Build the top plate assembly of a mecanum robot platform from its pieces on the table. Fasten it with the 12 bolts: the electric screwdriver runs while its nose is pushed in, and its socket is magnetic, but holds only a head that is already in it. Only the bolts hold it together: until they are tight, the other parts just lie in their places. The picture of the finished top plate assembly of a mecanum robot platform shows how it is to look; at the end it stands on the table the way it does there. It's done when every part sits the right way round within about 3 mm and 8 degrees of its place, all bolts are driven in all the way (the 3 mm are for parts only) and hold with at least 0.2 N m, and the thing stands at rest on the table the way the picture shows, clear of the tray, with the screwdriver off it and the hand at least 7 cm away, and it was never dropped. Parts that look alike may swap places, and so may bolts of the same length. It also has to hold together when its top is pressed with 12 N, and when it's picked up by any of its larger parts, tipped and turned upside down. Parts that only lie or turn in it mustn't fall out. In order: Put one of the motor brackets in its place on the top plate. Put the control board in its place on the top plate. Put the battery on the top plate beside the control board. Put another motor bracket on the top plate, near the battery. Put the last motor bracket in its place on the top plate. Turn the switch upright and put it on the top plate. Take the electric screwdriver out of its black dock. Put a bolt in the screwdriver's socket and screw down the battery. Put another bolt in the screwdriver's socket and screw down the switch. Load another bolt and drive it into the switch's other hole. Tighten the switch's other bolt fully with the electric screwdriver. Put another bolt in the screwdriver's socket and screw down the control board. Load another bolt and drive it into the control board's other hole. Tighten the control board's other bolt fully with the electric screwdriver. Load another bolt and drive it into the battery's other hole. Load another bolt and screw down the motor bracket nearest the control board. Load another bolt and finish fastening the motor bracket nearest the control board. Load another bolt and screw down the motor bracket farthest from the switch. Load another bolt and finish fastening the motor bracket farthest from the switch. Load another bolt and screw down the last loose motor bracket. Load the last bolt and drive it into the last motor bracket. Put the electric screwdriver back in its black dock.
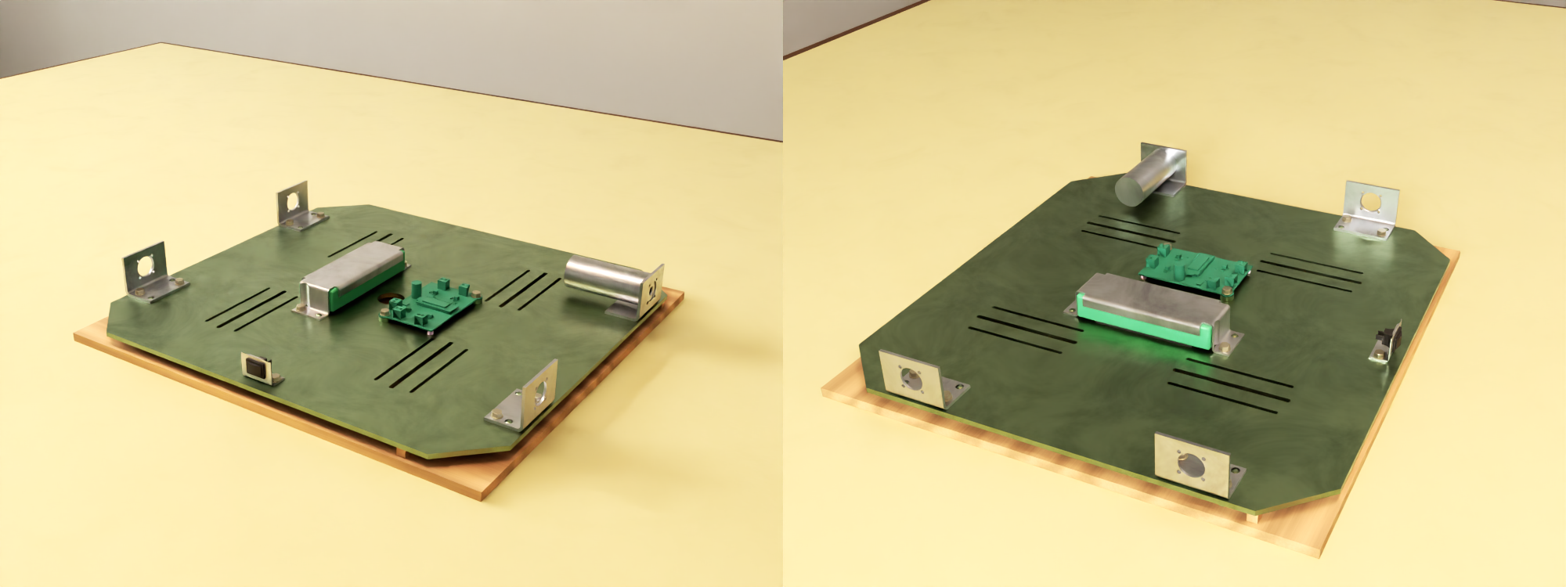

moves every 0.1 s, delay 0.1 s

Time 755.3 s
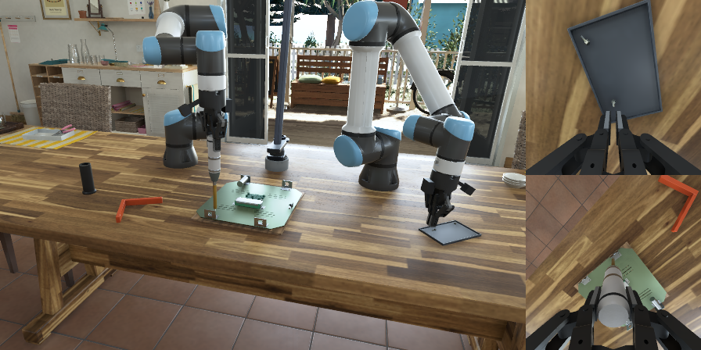C522 R466586514499600500447500585035 L627640503489599499511500401006

R500504499 L501505500499499505500
R500503499 L501504500
R500503500 L501504499
R500502500 L501505499
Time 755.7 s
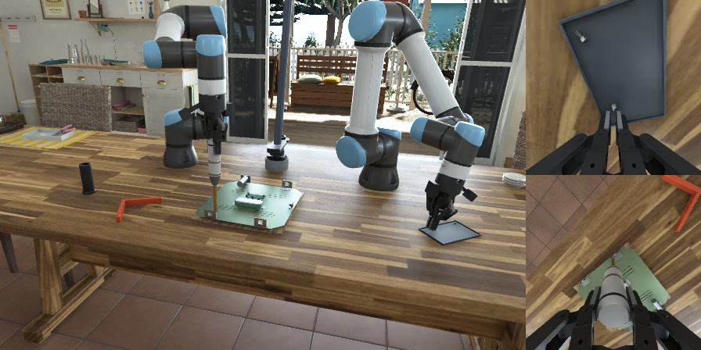C522 R466589513499600500447500585035 L627642503480598497513500401006

R500501500 L500505500
R500501500
R500501500
R500501500
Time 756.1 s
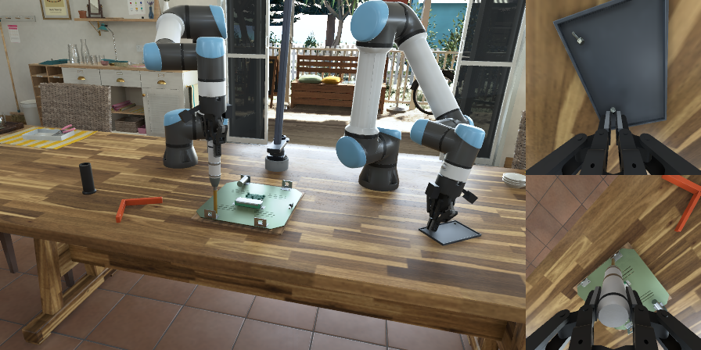C522 R466590513499600500447500585035 L628643502480598497513500401006

R500501500
R499501500
R499501500
hold
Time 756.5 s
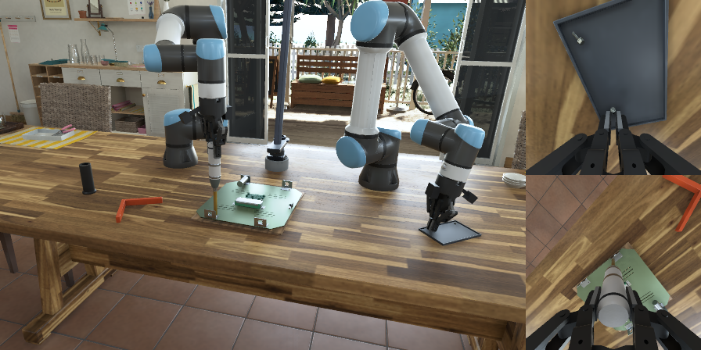C522 R466591513499600500447500585035 L628643502480598497513500401006

hold
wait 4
R501500500
hold
R500500500
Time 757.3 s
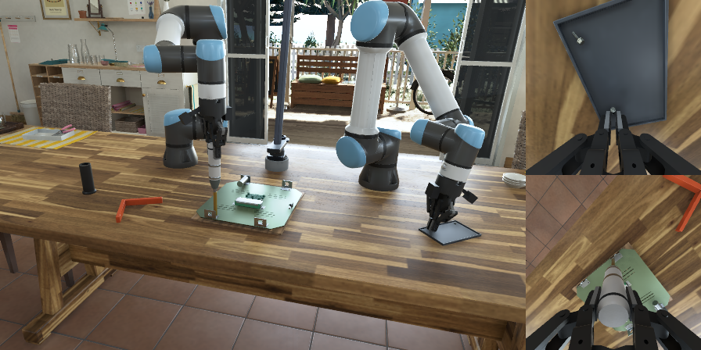C522 R466592513499600500447500585035 L628643502480598497513500401006

hold
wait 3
R500501500
R500503500
R500503500
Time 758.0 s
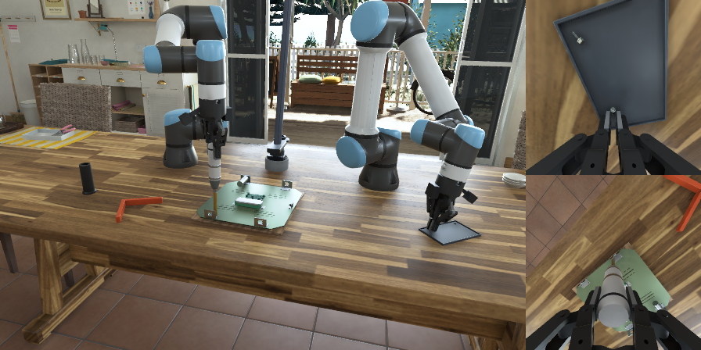C522 R466592513499600500447500585035 L628643502480598497513500401006

R500503501
R500504501
R500504501
R500504501
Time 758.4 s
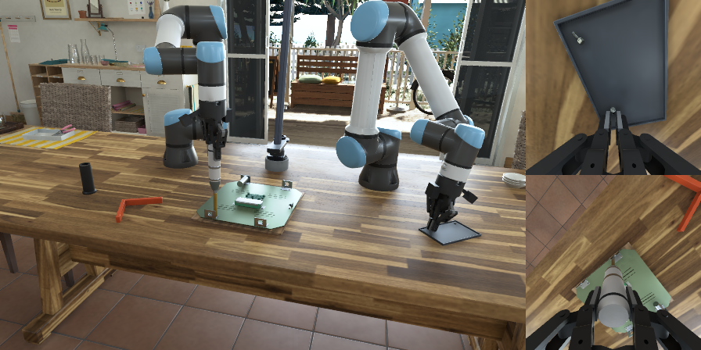C522 R466593513499600500447500585035 L628643502480598497513500401006

R500504501
R500504501
R499504501
R499505501
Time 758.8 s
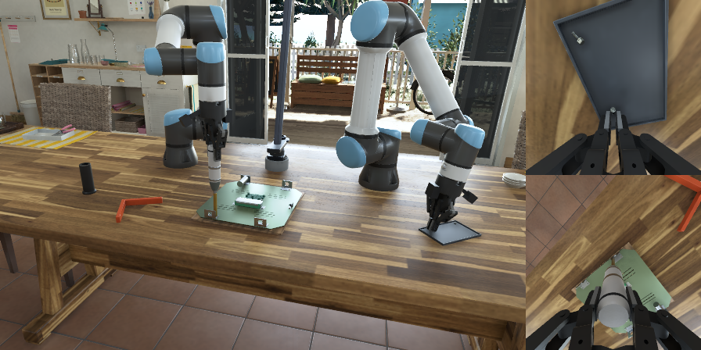C522 R466593513499600499447500585035 L628643502480598497513500401006

R499505500
hold
R500504500
R501505500
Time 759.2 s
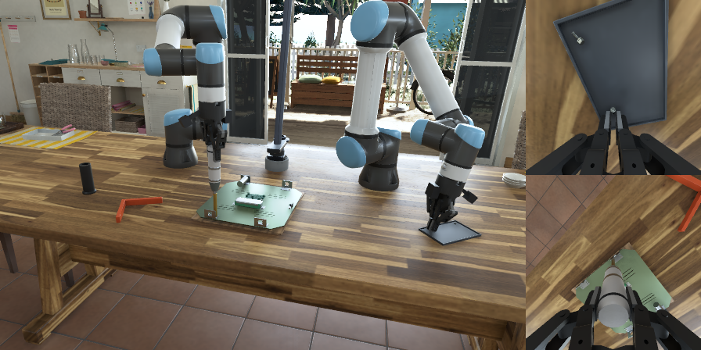C522 R465594513499600500447500584035 L628643502480598497513500401006

hold
R500504500500500500500
R500505501
hold
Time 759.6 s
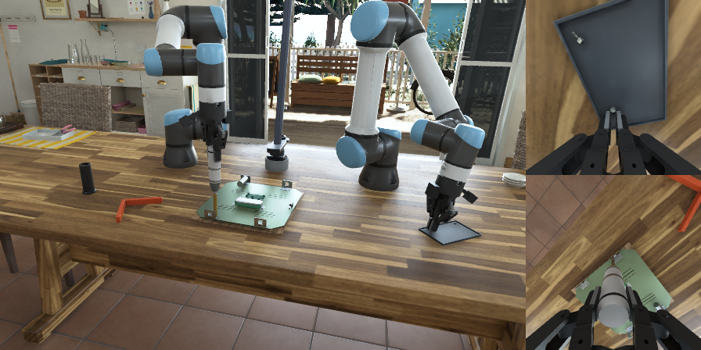C522 R466594513499600500447500584035 L628643502480598497513500401006

hold
hold
hold
hold
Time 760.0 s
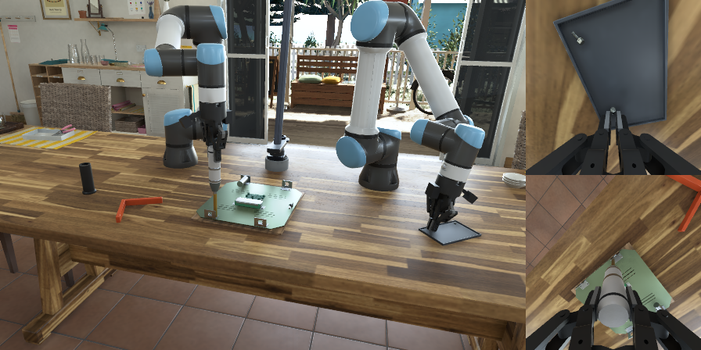C522 R466594513499600499447500584035 L628643502480598497513500401006

R500505500
hold
hold
R500505501
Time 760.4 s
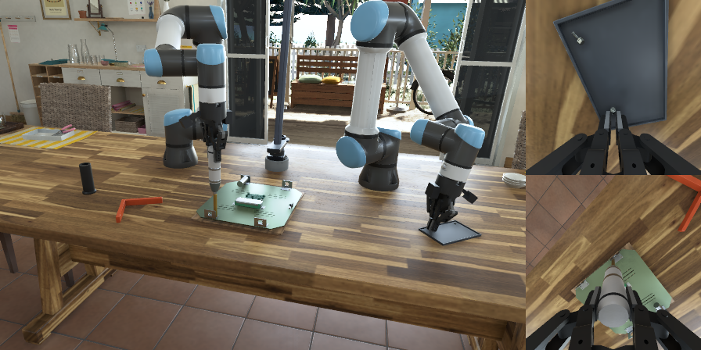C522 R466594513499600500447500584035 L628643502480598497513500401006

hold
hold
hold
R500505500
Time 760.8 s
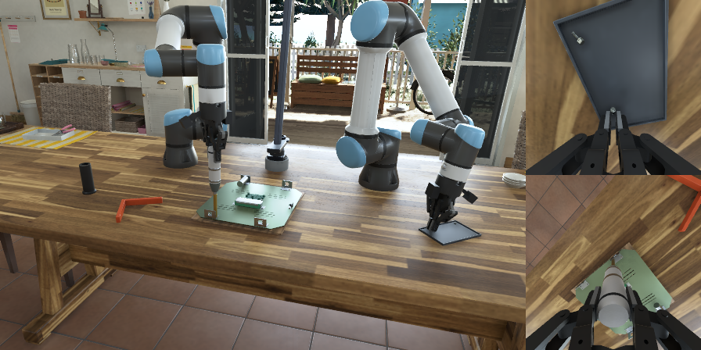C522 R466594513499600499447500584035 L628643502480598497513500401006

hold
hold
hold
hold
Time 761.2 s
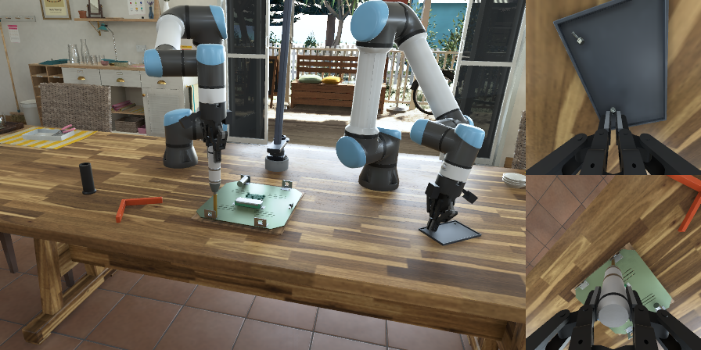C522 R466594513499600500446500584035 L628643502480598497513500401006

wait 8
R500503500 L500501500500500500495
R500502500
R501501500 L500501500
R501500500
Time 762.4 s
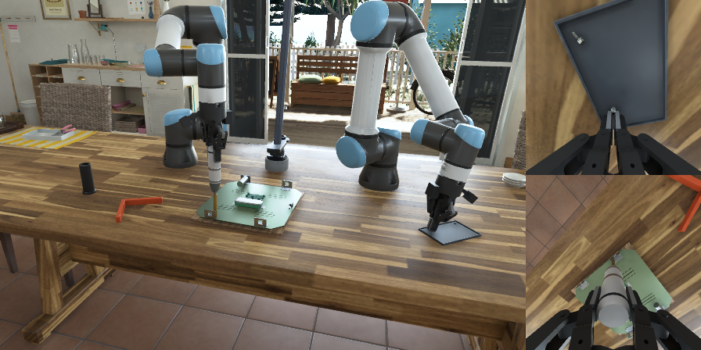C522 R466594513499600500446500584035 L628643502480598497513500401001

R500499500
R500500500
hold
L500499500
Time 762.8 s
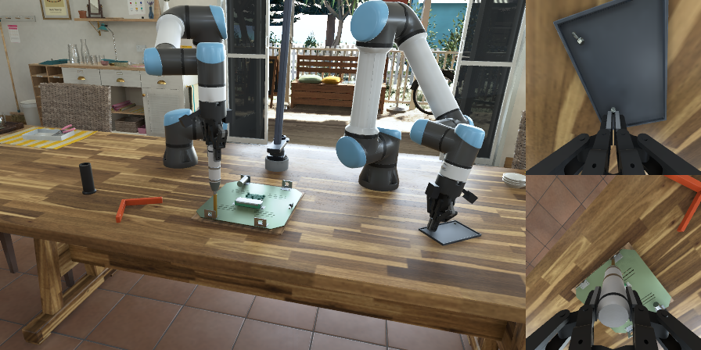C522 R466593513499600500447500585035 L628643502480598497513499401001

L500497500
L500495500
L500494500
L500495500
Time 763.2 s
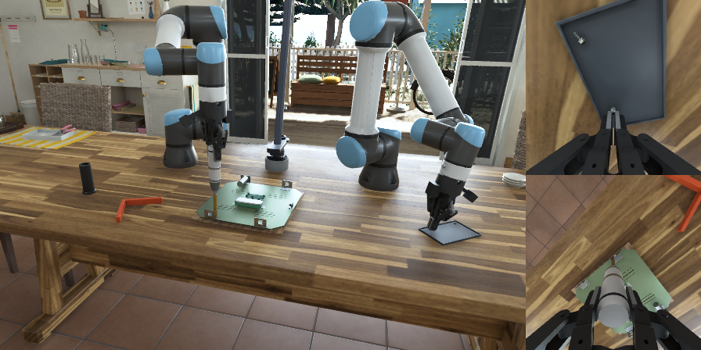C522 R466593513499600500447500584035 L628642502480598497513499401001

hold
hold
hold
hold
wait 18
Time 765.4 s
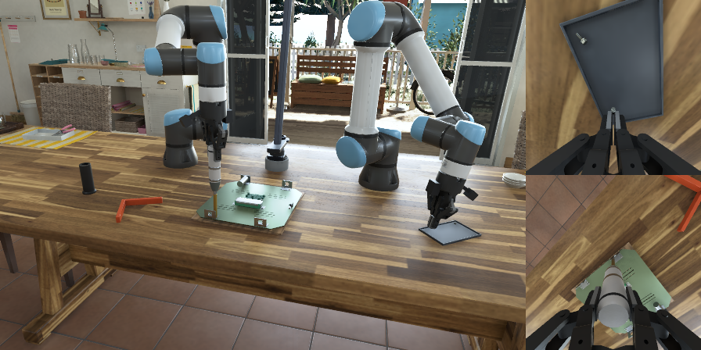C522 R466593513499600500447500585035 L628641502480598497513500401001

hold
hold
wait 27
R500499500 L499496500500499501500
R500496500 L498488500501498501500
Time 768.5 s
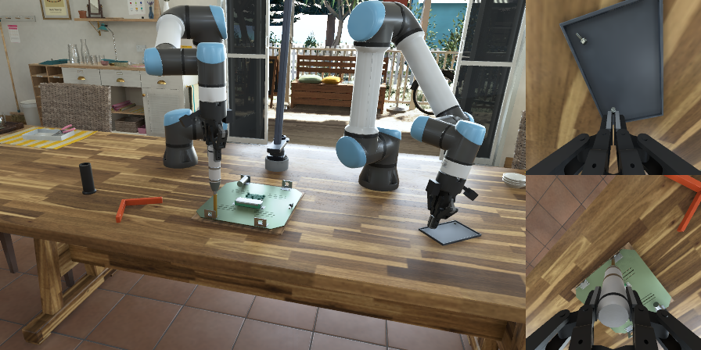C522 R466593513499600500447500585035 L628641502480598497513500401001

R500489500 L495484502502496502500
R501478500 L489489505505491505500
R509474501 L484496507507487508500
R526478504 L482498507508485508500
